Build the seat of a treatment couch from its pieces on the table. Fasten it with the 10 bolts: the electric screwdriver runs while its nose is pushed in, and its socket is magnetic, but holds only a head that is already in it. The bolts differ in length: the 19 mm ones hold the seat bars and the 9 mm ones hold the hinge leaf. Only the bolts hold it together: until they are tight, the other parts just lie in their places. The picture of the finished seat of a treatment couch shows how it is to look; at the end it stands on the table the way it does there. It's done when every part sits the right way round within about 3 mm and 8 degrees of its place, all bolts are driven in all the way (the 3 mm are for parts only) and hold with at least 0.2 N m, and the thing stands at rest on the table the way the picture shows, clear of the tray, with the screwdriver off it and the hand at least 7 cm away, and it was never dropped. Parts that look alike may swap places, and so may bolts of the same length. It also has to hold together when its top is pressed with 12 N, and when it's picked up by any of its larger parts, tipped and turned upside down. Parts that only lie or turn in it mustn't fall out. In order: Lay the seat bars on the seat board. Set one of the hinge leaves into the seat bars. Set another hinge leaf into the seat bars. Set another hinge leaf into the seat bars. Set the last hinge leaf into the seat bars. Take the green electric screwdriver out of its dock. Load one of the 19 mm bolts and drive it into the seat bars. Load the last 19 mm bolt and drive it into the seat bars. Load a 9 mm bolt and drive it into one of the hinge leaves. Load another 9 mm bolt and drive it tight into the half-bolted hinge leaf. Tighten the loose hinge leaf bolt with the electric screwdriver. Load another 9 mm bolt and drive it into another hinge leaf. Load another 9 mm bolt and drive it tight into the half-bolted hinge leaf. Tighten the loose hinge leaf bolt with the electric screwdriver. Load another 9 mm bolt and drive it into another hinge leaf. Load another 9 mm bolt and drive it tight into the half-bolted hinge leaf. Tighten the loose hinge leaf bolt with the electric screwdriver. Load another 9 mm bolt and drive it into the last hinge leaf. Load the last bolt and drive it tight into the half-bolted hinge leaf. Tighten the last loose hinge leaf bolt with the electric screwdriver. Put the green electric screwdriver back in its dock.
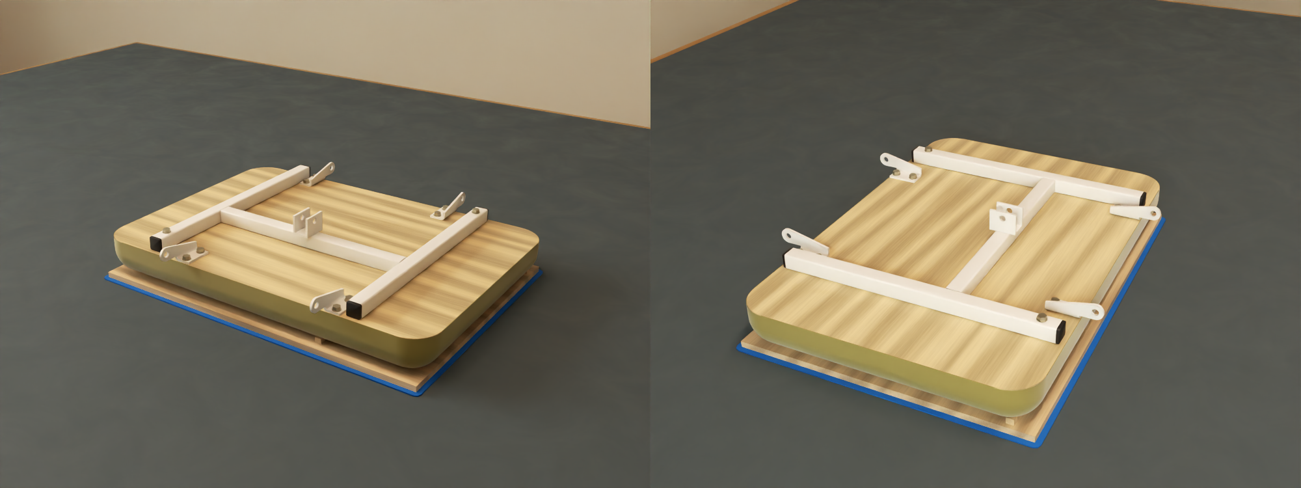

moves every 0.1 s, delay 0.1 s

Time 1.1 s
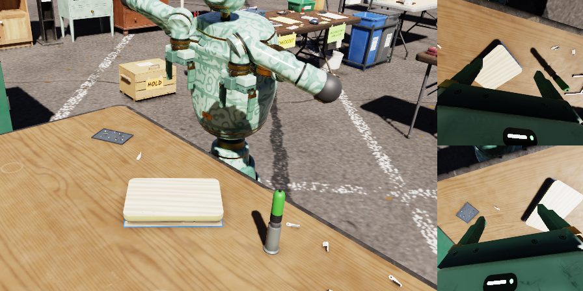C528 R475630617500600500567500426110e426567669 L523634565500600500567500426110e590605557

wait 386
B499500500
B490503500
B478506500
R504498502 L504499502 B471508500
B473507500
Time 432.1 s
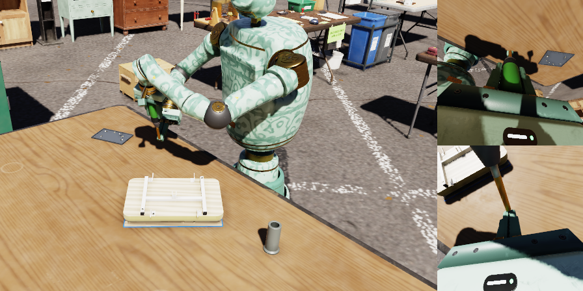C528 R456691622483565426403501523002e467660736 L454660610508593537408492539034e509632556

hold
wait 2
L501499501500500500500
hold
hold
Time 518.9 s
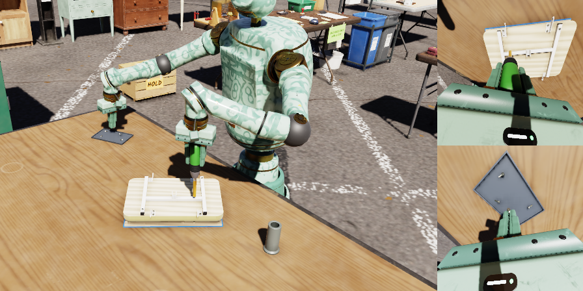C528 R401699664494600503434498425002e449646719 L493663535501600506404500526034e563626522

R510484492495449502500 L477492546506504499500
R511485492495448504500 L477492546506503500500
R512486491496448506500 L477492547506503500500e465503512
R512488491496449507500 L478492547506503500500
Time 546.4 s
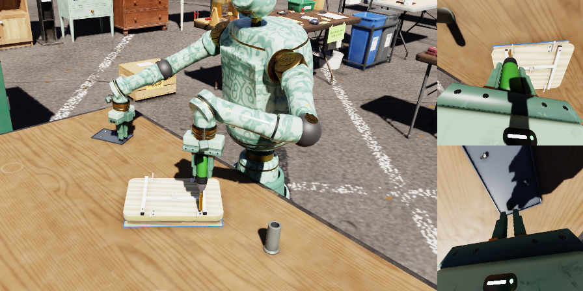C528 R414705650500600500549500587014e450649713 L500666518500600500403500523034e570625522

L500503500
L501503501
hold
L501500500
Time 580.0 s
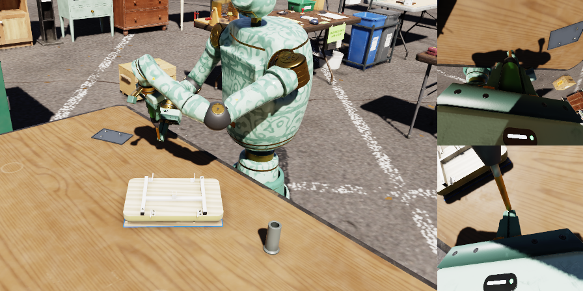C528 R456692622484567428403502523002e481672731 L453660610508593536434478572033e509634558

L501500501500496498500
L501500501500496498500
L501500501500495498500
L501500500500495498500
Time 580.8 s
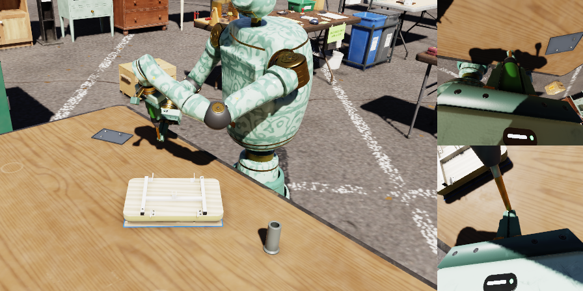C528 R456692622484567428403502523002e481672731 L453660610508593536424482563033e509633557

hold
hold
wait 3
L500500501
L500499501
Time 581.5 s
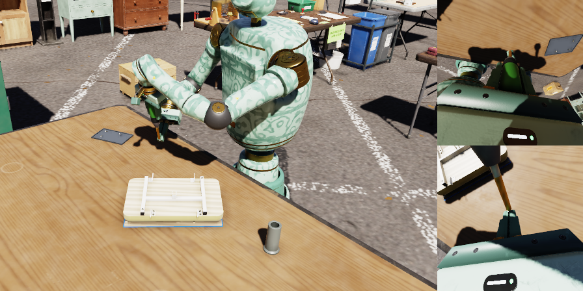C528 R456692622484567428403502523002e481672731 L453660610508593537423482561033e509632557

hold
L501500500500500500500
hold
hold
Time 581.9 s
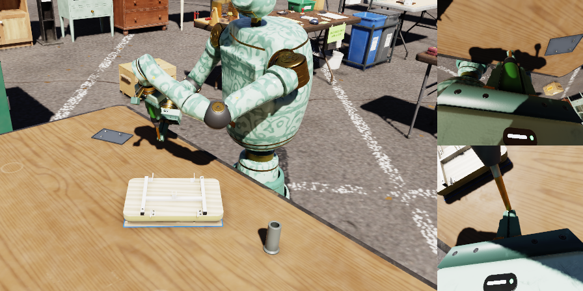C528 R456692622484567428403502523002e481672731 L453660610508593536423483561033e509632557

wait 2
L501500501500502501500
L500501501500504502500
L500501501500506502500
L501500501501506502500
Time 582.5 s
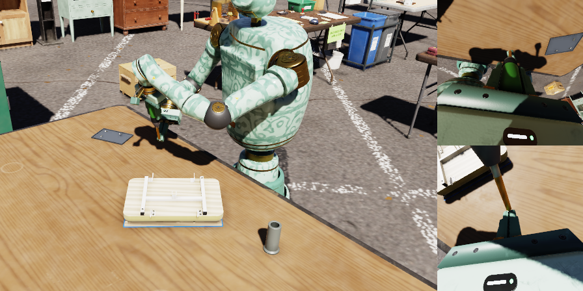C528 R456692622484567428403502523002e481672731 L453660610508593536425482563033e509633557

L501500501501506503500
L501500501501506503500
L501500501501506503500
L501500501501506502500
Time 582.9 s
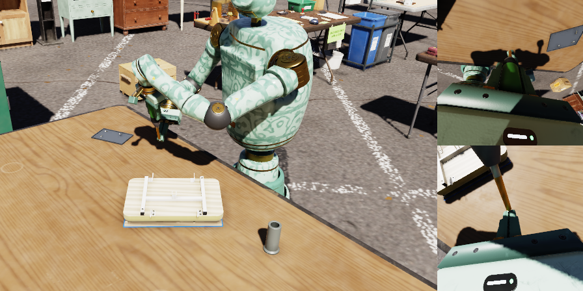C528 R456692622484567428403502523002e481672731 L453660610508593536432479570033e509633558

L501500500500505502500
L500501501500502501500
hold
L501500501
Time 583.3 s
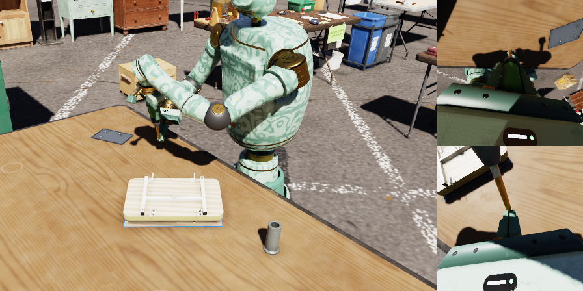C528 R456692622484567428403502523002e481672731 L453660610508593536437477574033e509634558

hold
hold
hold
L500500500
L500499500
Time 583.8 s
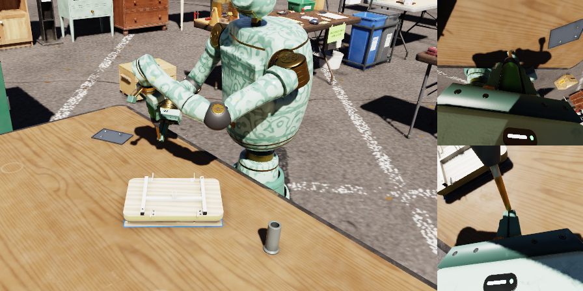C528 R456692622484567428403502523002e481672731 L453660610508593536436477574033e509634558

hold
L501500500
hold
hold
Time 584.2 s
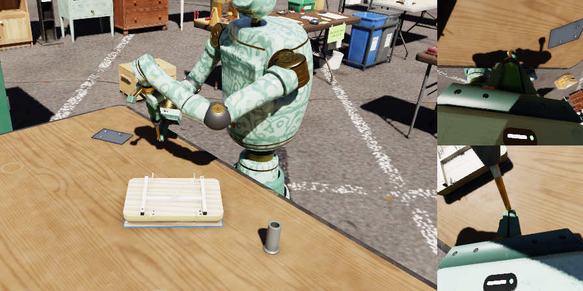C528 R456692622484567428403502523002e481672731 L453660610508593537436477573033e509633558

hold
L501500501
L501500501500497499500
L501500502499494498500
L500500502499493497500
L500500501499492497500
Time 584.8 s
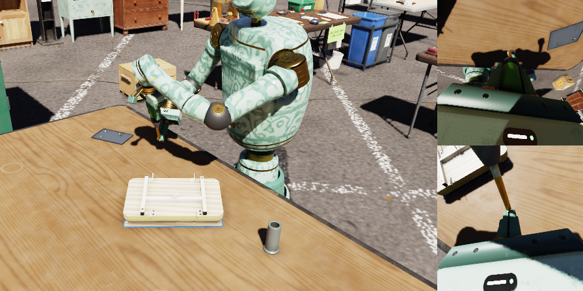C528 R456692622484567428403502523002e481672731 L453660610508593536433478571033e509633557

L501500501500492497500e500503501
L501500501500493497500
L501500501500493497500
L501500501500493497500
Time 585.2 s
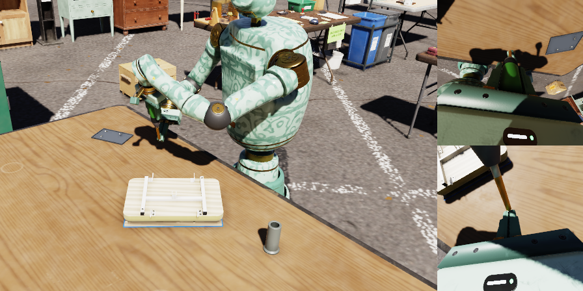C528 R456692622484567428403502523002e481672731 L453660610508593536425482563033e509633558

L500499501500492498500
L500499501500492498500
L500499501500493497500
L500499500500493498500
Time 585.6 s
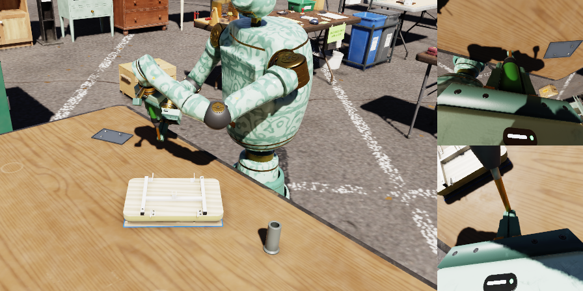C528 R456691622484567427403502523001e481672731 L453661610508593536418486555033e509632557

L500499501500496499500
hold
hold
hold
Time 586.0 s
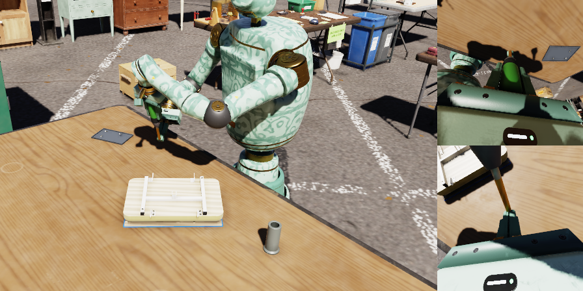C528 R456691622484567427403502523001e481672731 L453661610509593536414489550033e509631557

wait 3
R501500500500500500514
R501500500500500500513
hold
hold
